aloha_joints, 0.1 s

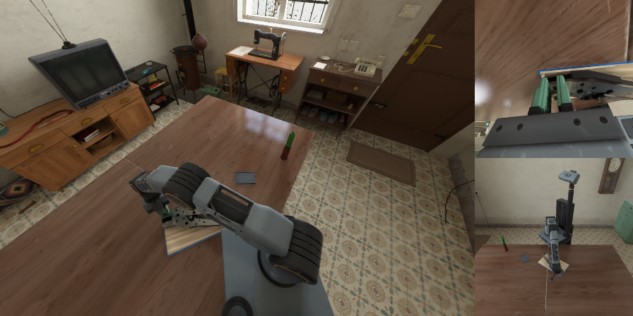R joints -57 67 63 12 68 -152, 318 457 46, -32 -17 -93, 40 -91 3, 14. Torso joints 518. Base. Camera 14 156 779, 61 -8 -78, -13 -99 0
[-0.994, 1.169, 1.107, 0.206, 1.186, -2.658, 0.14, 0.518, 0.000, 0.000, 0.000]

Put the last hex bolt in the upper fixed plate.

[-0.994, 1.166, 1.113, 0.205, 1.183, -2.660, 0.29, 0.518, 0.000, 0.000, 0.000]
